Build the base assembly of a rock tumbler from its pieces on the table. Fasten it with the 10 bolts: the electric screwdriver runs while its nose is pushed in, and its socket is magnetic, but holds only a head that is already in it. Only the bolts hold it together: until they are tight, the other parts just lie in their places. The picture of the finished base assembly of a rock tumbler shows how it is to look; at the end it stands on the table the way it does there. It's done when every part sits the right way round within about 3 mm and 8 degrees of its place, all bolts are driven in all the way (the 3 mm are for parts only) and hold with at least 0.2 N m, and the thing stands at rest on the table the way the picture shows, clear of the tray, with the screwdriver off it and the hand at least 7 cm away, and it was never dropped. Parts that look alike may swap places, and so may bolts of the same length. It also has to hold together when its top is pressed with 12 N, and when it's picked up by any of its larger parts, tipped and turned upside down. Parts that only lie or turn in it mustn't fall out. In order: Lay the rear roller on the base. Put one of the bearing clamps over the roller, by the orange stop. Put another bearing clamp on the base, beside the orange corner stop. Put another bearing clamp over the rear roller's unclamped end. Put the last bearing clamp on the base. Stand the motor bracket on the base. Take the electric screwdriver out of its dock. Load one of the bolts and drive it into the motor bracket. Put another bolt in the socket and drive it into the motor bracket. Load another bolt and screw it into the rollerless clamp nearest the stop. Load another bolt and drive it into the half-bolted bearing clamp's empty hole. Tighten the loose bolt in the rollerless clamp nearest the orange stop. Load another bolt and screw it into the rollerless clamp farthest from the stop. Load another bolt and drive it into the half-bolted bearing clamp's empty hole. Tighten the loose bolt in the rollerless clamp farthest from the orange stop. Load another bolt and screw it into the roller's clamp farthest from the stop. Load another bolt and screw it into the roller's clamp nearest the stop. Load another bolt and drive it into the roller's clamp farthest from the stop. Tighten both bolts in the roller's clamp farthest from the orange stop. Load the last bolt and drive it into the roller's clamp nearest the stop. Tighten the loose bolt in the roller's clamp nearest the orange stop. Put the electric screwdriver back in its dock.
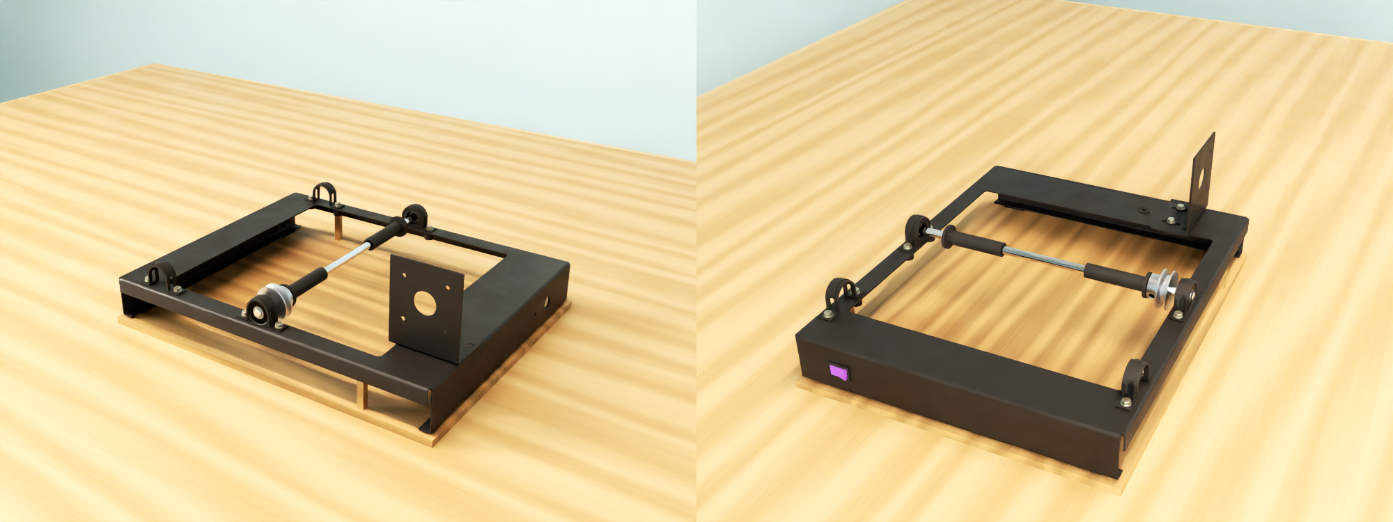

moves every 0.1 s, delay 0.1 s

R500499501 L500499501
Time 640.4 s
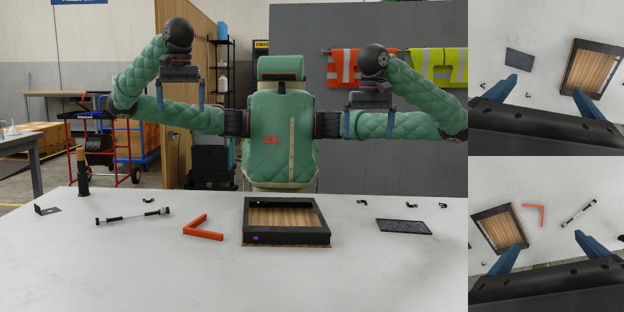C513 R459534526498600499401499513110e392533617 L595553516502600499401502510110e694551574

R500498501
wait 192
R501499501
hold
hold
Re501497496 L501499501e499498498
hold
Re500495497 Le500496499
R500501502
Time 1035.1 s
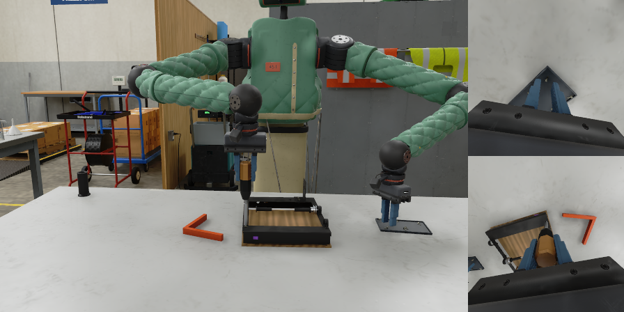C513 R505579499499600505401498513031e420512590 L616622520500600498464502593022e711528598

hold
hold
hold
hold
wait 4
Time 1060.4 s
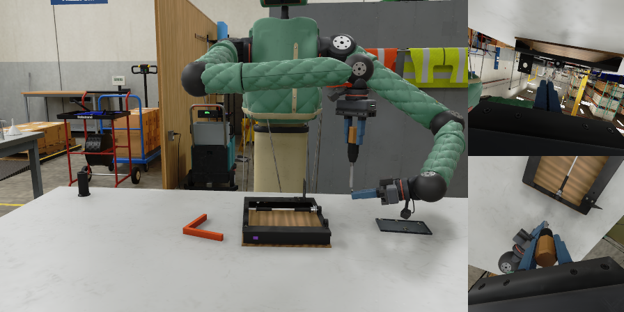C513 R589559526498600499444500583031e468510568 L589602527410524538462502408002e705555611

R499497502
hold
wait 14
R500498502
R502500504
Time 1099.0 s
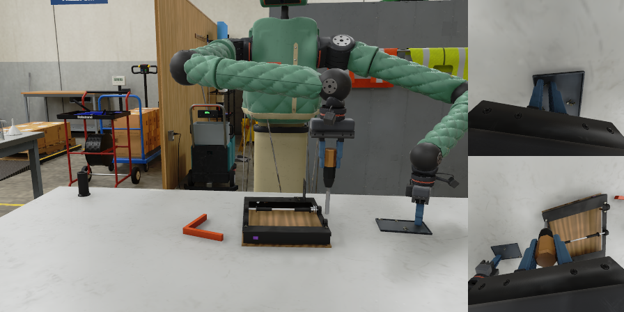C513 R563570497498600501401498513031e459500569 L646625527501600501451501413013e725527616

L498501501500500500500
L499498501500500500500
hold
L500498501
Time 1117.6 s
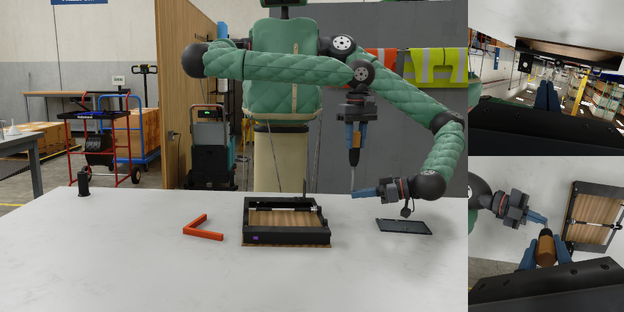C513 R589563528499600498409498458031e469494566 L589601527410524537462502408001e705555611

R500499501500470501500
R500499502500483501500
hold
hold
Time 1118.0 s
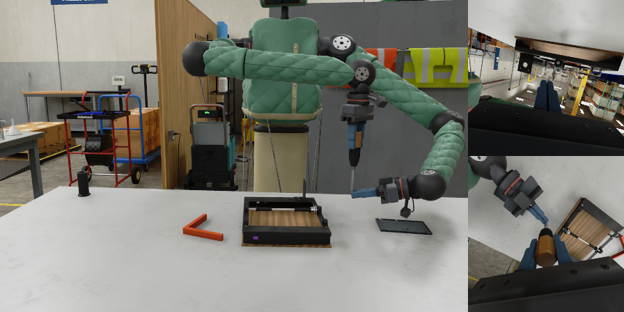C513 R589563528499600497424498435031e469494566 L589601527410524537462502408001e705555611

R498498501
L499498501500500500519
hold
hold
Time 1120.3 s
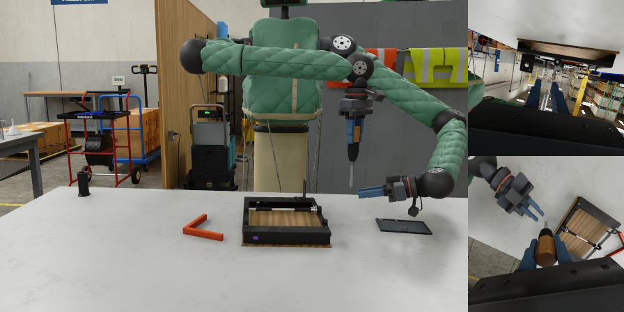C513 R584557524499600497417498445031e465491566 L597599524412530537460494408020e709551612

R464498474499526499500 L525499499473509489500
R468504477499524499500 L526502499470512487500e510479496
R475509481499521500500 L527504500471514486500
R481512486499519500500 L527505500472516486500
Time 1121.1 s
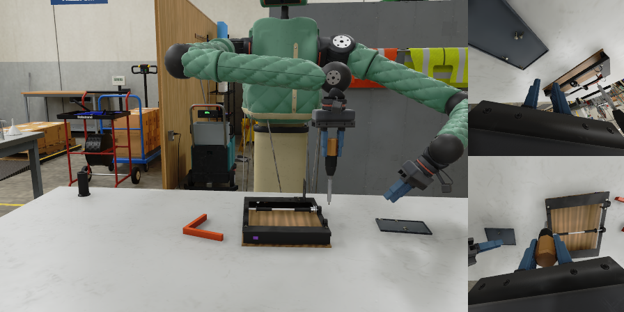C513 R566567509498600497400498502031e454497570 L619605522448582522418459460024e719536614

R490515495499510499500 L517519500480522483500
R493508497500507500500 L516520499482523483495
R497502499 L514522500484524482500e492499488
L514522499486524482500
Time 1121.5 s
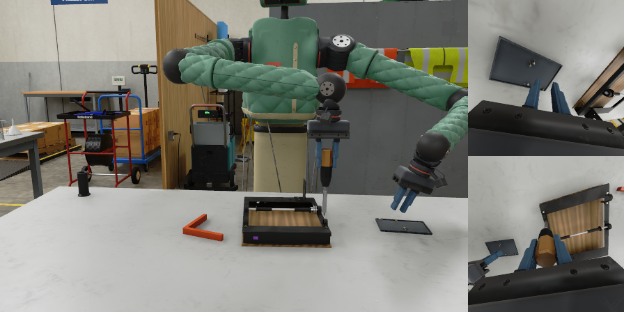C513 R563573507498600497401498513031e453499571 L626614521475596510403475501022e719533612

R499497502499500500500 L514519499488522483500
L512516500491520484500
R499497501 L508510501494514487500
L504506501496509492500
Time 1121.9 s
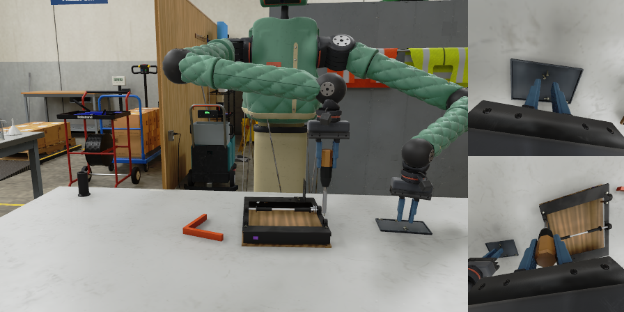C513 R563572507498600496401498513031e453499571 L630621520498600500405498530022e718533610

L502502501
L500499501500501499500
hold
hold
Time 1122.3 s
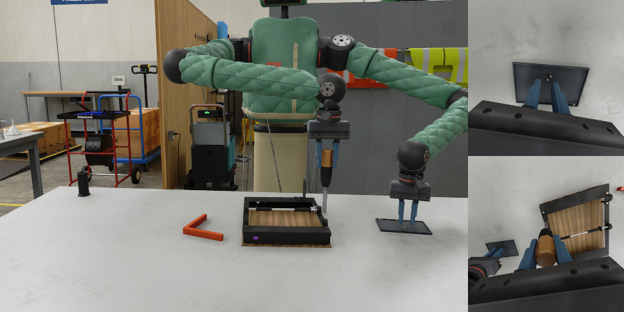C513 R563573507498600496401498513031e453499571 L631622520501600499406501534022e717533609

hold
hold
hold
hold
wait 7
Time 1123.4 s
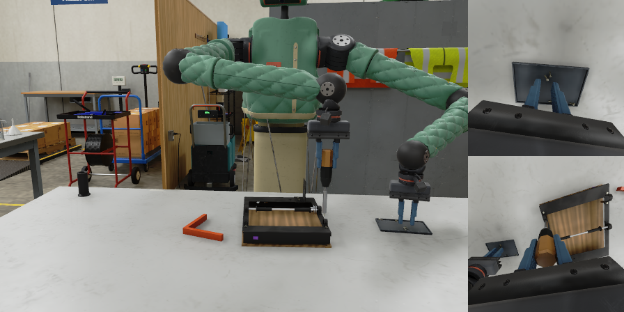C513 R563573507498600496401498513031e453499571 L631622520501600499406501533022e717533609

hold
R500502502
R501508503
R501511503
R500509502
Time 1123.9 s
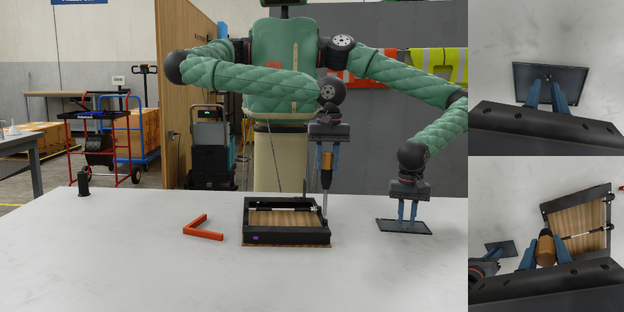C513 R564576508498600496401498513031e454501571 L631622520501600499406501533022e717533609

R500505502
hold
hold
R499497501
hold
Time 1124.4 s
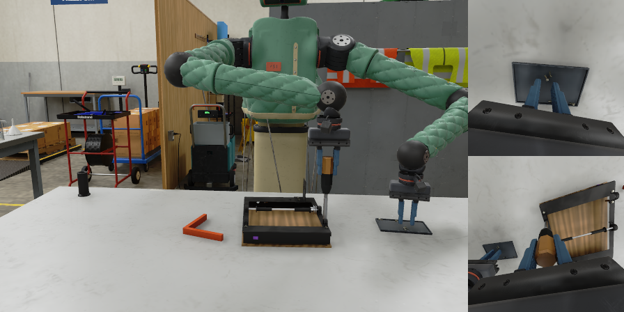C513 R564578508498600496401498513031e454502571 L631622520501600499406501533022e717533609

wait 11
R499498501
R499500500
R500501500
R500501502
hold
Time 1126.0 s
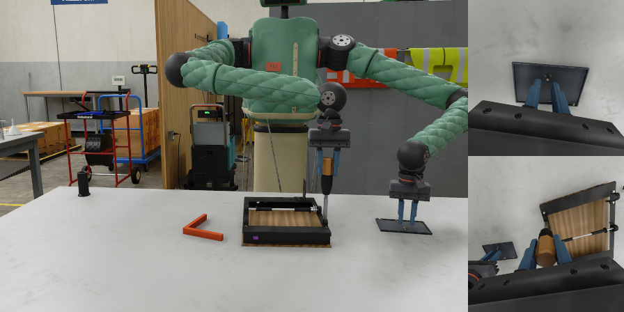C513 R564579508498600496401498513031e455502571 L631622520501600499406501533022e717533609

R498500502
R497498502
R497498502
R498499501
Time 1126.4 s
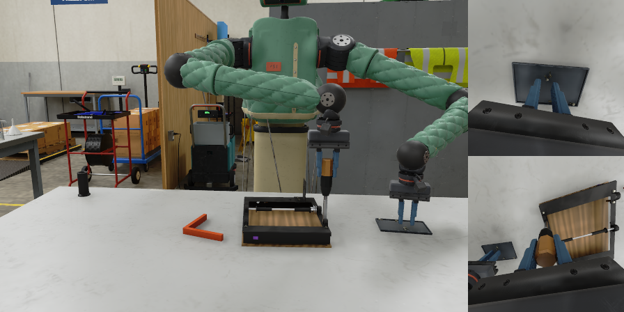C513 R564579508498600496401499513031e454503571 L631622520501600499406501533022e717533609

R499499500
R499499499
R500500500
R501500501
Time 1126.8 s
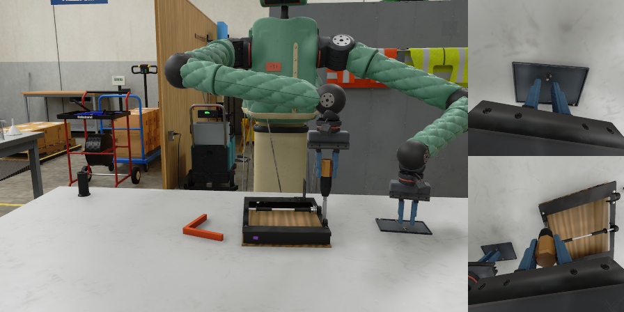C513 R563580507498600496401498513031e455503571 L631622520501600499406501533022e717533609

R501500502
R500499502
hold
R499499502
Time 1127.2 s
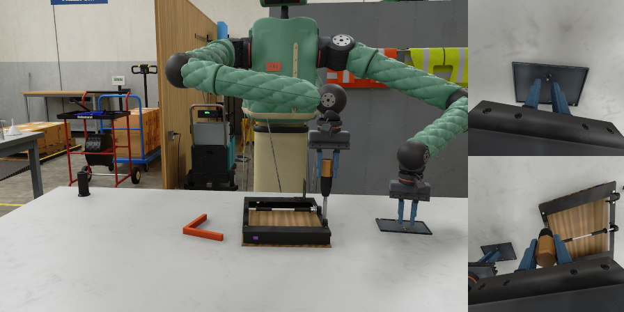C513 R564580508497600496401498513031e455503571 L631622520501600499406501533022e717533609

R498499502
hold
R498499500
hold
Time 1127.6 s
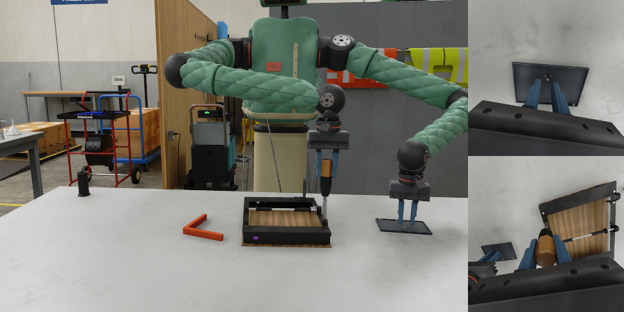C513 R563580508498600496401499513031e454503571 L631622520501600499406501533022e717533609

R500499499
hold
R501499501
R500499502499500499500
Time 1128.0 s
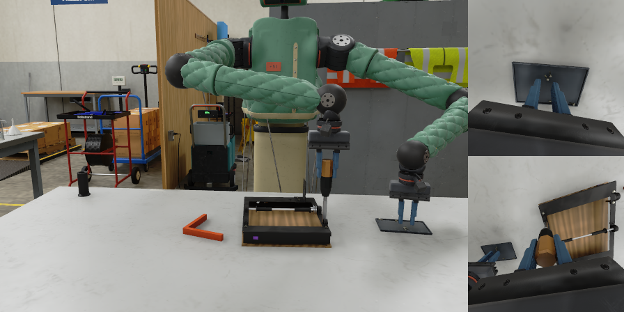C513 R564580507497600497401498513031e455503571 L631622520501600499406501533022e717533609

R500499502
R499499502
R499499503
hold
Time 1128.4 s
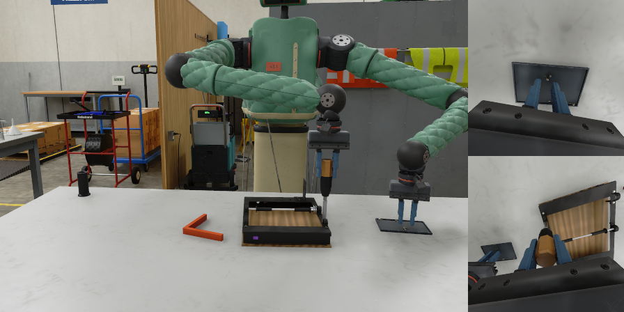C513 R563580508498600496401498513031e454503571 L631622520501600499406501533022e717533609

R498499502
R498499501
R498499500
R499499500
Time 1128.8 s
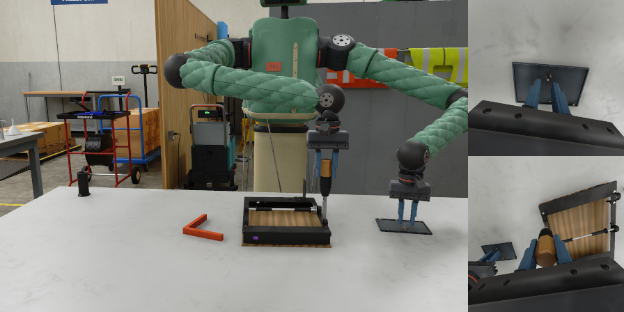C513 R563580507498600496401499513031e454503571 L631622520501600499406501533022e717533609

R500499501
hold
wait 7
R500499501
hold
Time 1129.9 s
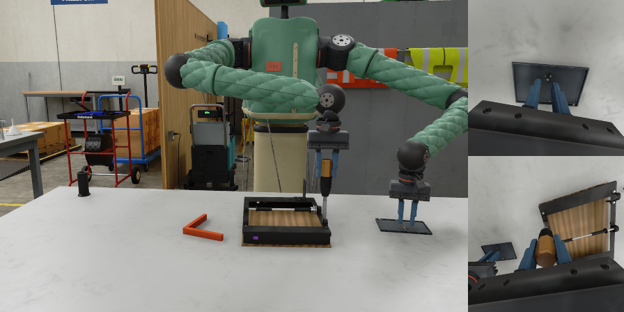C513 R563580507498600496401499513031e454503571 L631622520501600499406501533022e717533609

R500499502
R499499503
R498499502
hold
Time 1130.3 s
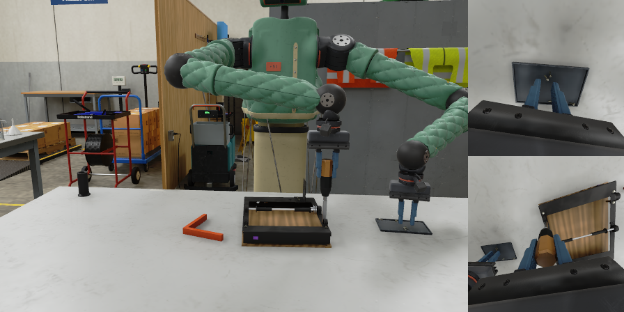C513 R563580508498600495401499513031e454503571 L631622520501600499406501533022e717533609

R498499501
R498499500
hold
R500499501
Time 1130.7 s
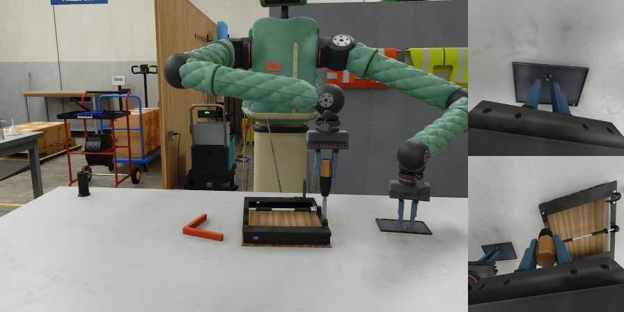C513 R563580507499600496401499513031e454503571 L631622520501600499406501533022e717533609

hold
hold
hold
hold
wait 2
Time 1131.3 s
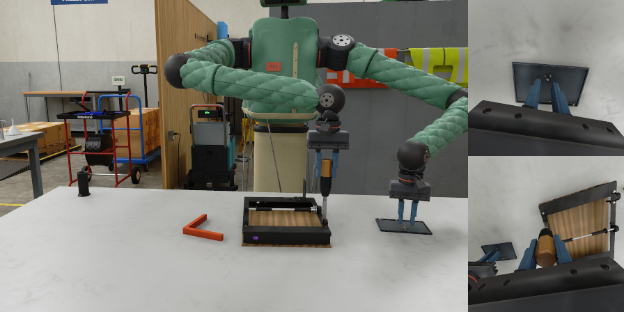C513 R563580507498600496401499513031e454503571 L631622520501600499406501533022e717533609

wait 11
R499501501
R499502501
R499502501
hold
hold
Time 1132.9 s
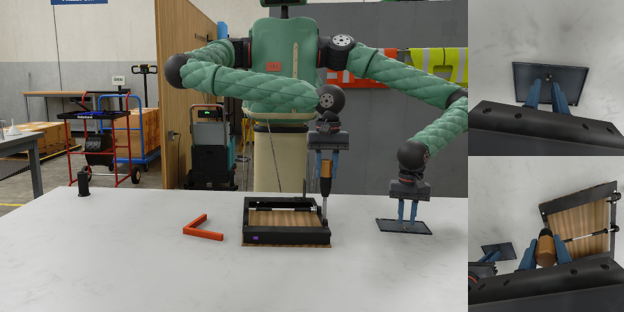C513 R563580507498600496401499513031e454503571 L631622520501600499406501533022e717533609

R499502501
hold
hold
hold
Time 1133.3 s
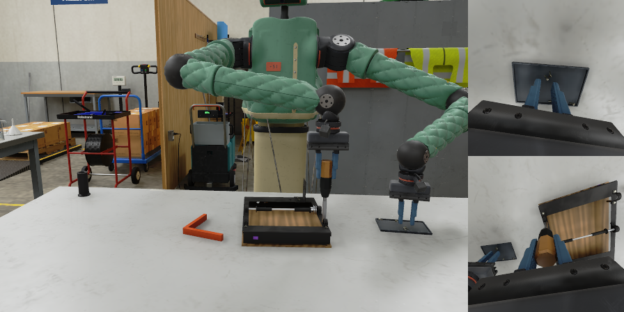C513 R563580507498600496401499513031e454504571 L631622520501600499406501533022e717533609

R499502501
hold
hold
hold
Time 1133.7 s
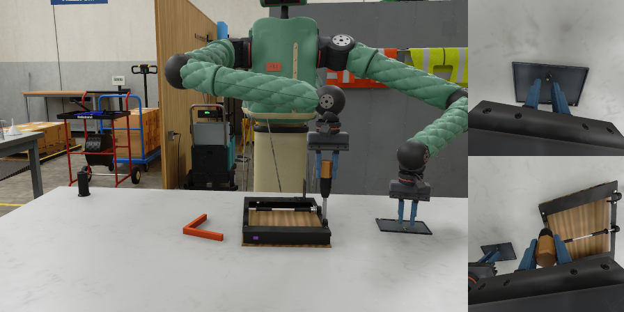C513 R563581507498600496401499513031e454504571 L631622520501600499406501533022e717533609

hold
R499502501
hold
hold
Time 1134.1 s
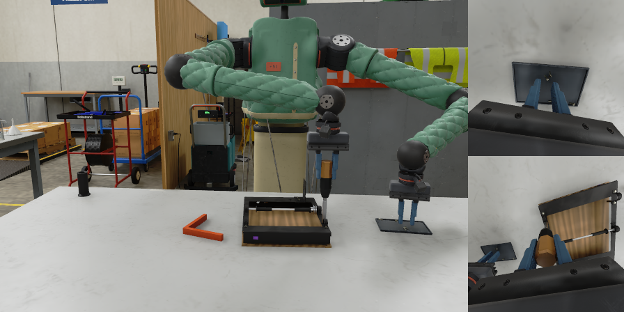C513 R563581507498600496401499513031e454504571 L631622520501600499406501533022e717533609

hold
R499502501
hold
hold
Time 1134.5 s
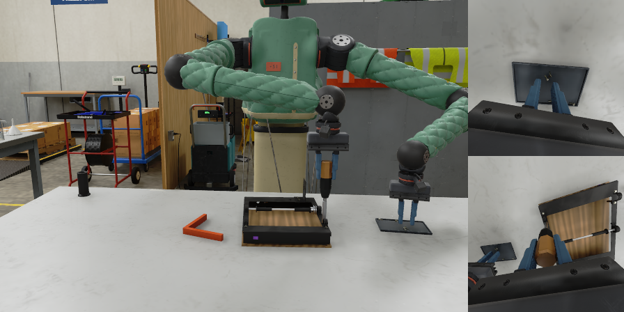C513 R563581507498600496401499513031e454504571 L631622520501600499406501533022e717533609

hold
R499502501
hold
hold
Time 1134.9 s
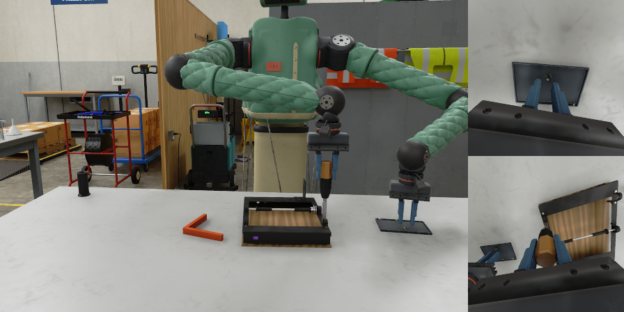C513 R563581507498600496401499513031e454504571 L631622520501600499406501533022e717533609

hold
R499502501
hold
hold
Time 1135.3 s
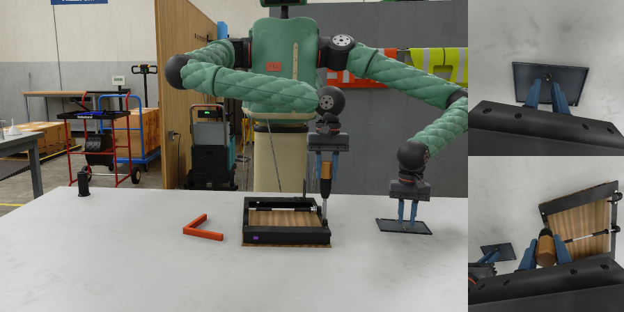C513 R563581507498600496401499513031e454504571 L631622520501600499406501533022e717533609

hold
hold
R499502501
hold
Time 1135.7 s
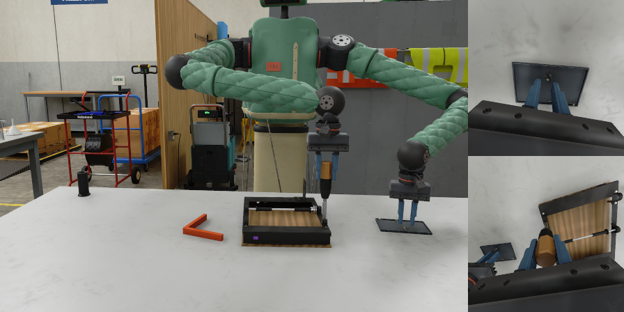C513 R563581507498600496401499513031e454504571 L631622520501600499406501533022e717533609

hold
hold
hold
Re507510500
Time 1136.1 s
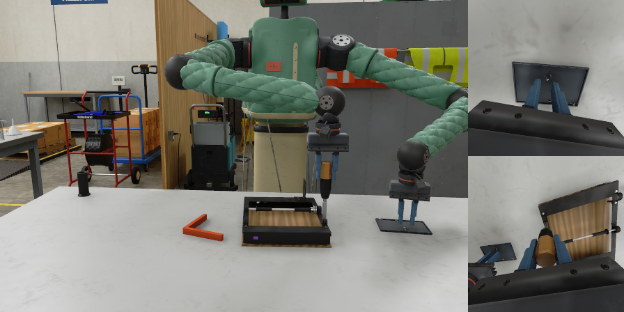C513 R563581507498600496401499513031e454504571 L631622520501600499406501533022e717533609

R499501502
R499499502
R500495502
R500493501
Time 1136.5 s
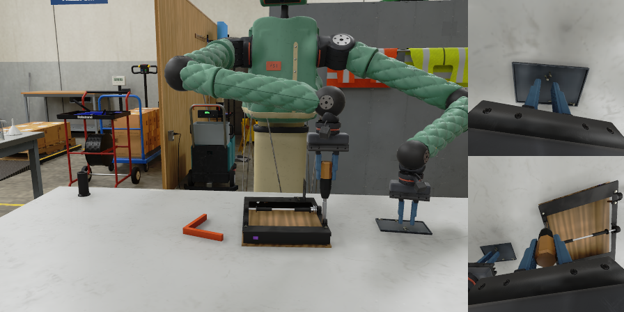C513 R563581507498600496401499513031e454505571 L631622520501600499406501533022e717533609

R500493501
R499492501
hold
R499497502
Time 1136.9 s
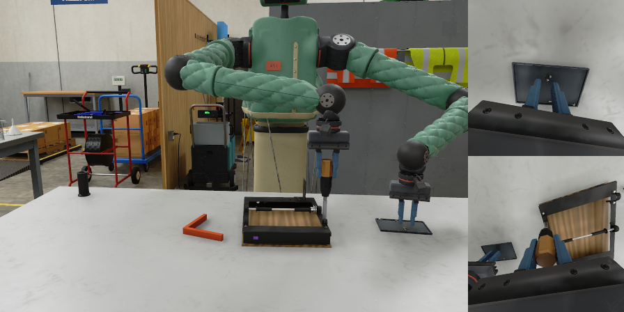C513 R563579507498600496401499513031e454504571 L631622520501600499406501533022e717533609

hold
hold
R499496501
R499488501
R499480500
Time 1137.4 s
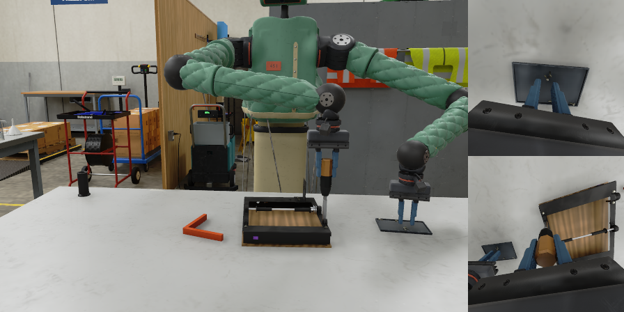C513 R563579507498600496401499513031e454503571 L631622520501600499406501533022e717533609

R499478492501500500500
R498483483502500500500
R499496480503500500500
R500509483502500500500
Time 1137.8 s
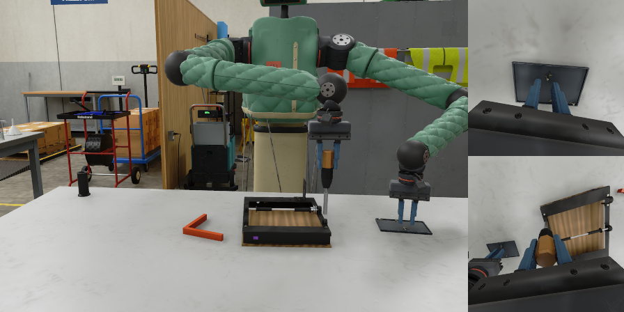C513 R563572502498600498401499513031e457501570 L631622520501600499406501533022e717533609

R499513489502500500500
R498508494
R498503499
hold
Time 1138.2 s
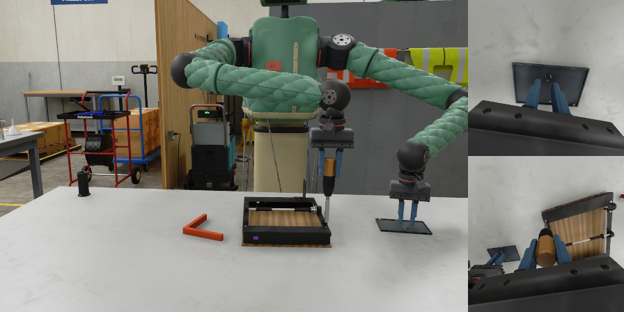C513 R563577497498600501401498513031e459503569 L631622520501600499406501533022e717533609

hold
R500498501
hold
hold
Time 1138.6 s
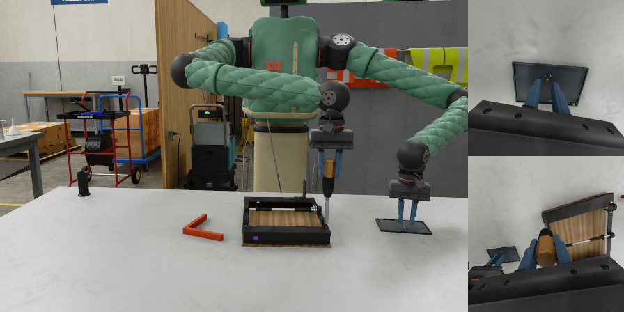C513 R563577498498600501401498513031e460503569 L631622520501600499406501533022e717533609

hold
hold
hold
hold
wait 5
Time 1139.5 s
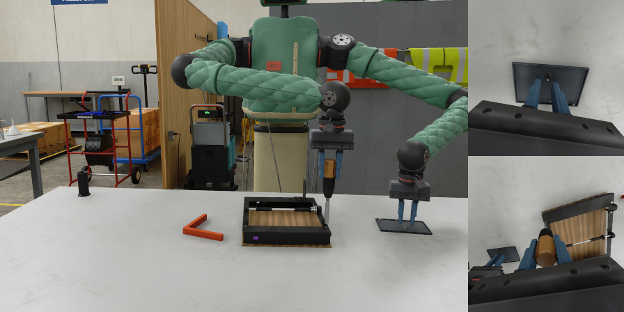C513 R563577497498600501401498513031e460503569 L631622520501600499406501533022e717533609

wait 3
R499499501
R499502501
R499504501
R500504501
R500503502
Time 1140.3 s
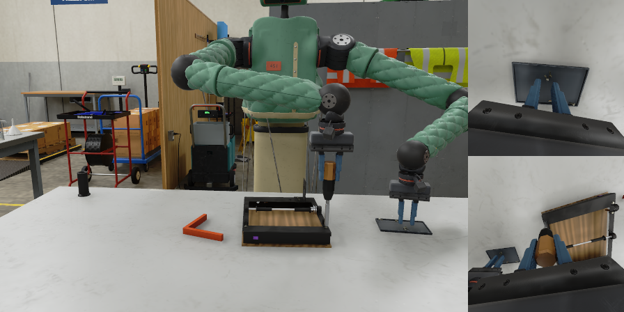C513 R563580497498600501401498513031e460505569 L631622520501600499406501533022e717533609

R500503503
R499504503
hold
R498501502
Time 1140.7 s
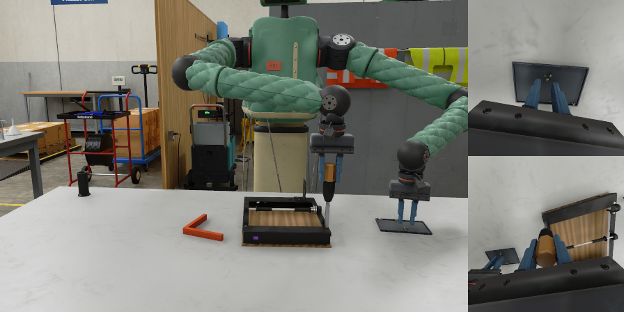C513 R563580498498600500401498513031e460505569 L631622520501600499406501533022e717533609

R498502502
R498502501
R498500500
R499501500
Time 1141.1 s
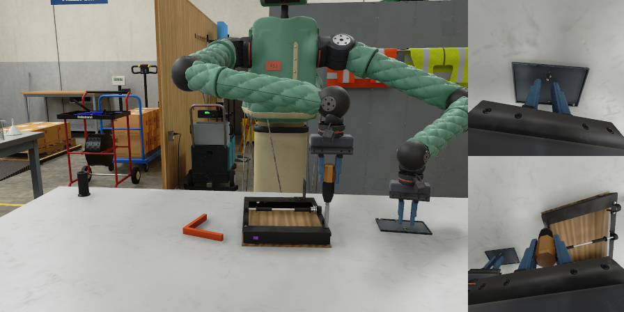C513 R563581497499600501401499513031e460505570 L631622520501600499406501533022e717533609

R500502501
hold
hold
R499502502500500499500
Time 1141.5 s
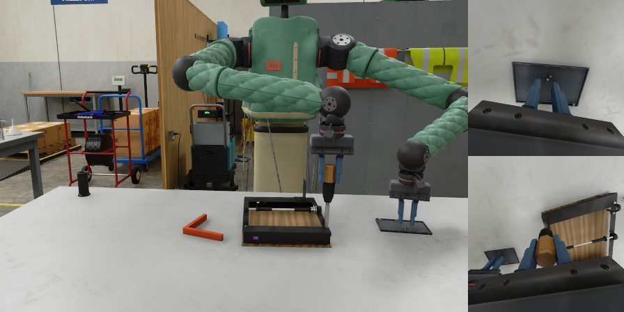C513 R563581497498600501401498513031e461505569 L631622520501600499406501533022e717533609

hold
hold
hold
hold
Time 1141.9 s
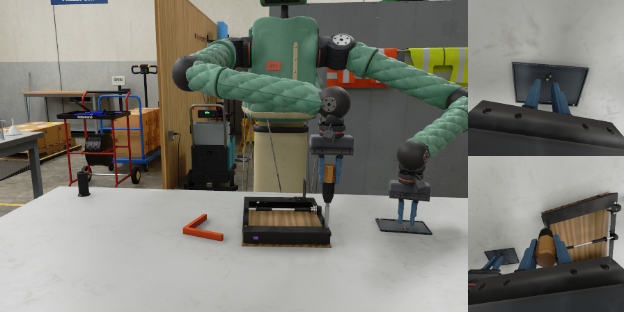C513 R563581497498600501401498513031e461505569 L631622520501600499406501533022e717533609

hold
R499502501
hold
hold
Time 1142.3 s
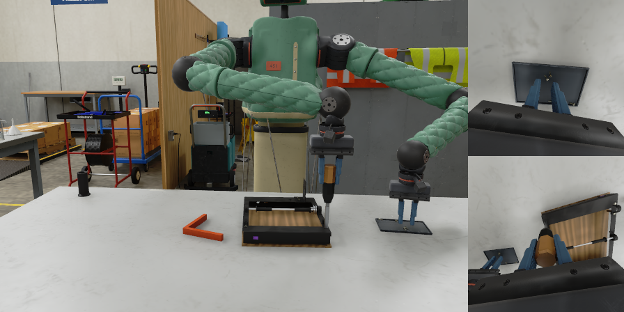C513 R563581497498600501401498512031e461506569 L631622520501600499406501533022e717533609

hold
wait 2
R499502502
hold
hold
